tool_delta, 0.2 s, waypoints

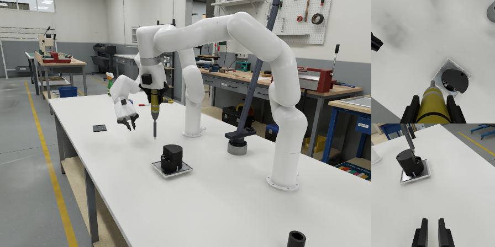R -269 421 1261, 44 53 -72, -90 23 -37, 14. L -121 229 1064, 9 97 24, 93 0 -35, 36. Camera 1305, 1 30 95, 100 -3 0

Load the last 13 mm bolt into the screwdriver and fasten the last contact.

R441532434489474527500 L451572497501499499464
